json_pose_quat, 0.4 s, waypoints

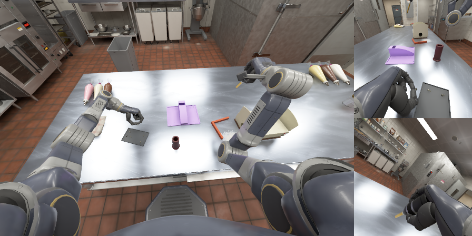R 543 -350 360, 51 -13 -85, 82 -22 53, 27, tips 14 26 124, 24 68 125, 6 69 125, -10 43 56, -22 42 51. L 528 204 56, -51 -21 -84, -34 94 -3, 0, tips 18 -38 106, 20 -51 108, 7 -45 65, -10 -42 57, -21 -41 52. Base. Camera 109 -6 672, 59 -4 -81, -7 -100 0
{"right": {"position": [0.543, -0.350, 0.360], "rotation": [0.216, 0.763, 0.586, 0.167], "gripper": 0.027, "thumb": [0.014, 0.026, 0.124], "index": [0.024, 0.068, 0.125], "middle": [0.006, 0.069, 0.125], "ring": [-0.010, 0.043, 0.056], "little": [-0.022, 0.042, 0.051]}, "left": {"position": [0.528, 0.204, 0.056], "rotation": [0.278, 0.162, -0.945, 0.061], "gripper": 0.000, "thumb": [0.018, -0.038, 0.106], "index": [0.020, -0.051, 0.108], "middle": [0.007, -0.045, 0.065], "ring": [-0.010, -0.042, 0.057], "little": [-0.021, -0.041, 0.052]}, "base": [0.000, 0.000, 0.000]}

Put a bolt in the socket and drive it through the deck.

{"right": {"position": [0.591, -0.278, 0.349], "rotation": [0.184, 0.771, 0.592, 0.145], "gripper": 0.012, "thumb": [0.017, 0.057, 0.112], "index": [0.022, 0.054, 0.120], "middle": [0.006, 0.055, 0.120], "ring": [-0.011, 0.043, 0.056], "little": [-0.021, 0.042, 0.051]}, "left": {"position": [0.543, 0.170, 0.091], "rotation": [0.414, 0.344, -0.823, 0.182], "thumb": [0.019, -0.042, 0.104], "index": [0.020, -0.048, 0.105]}}
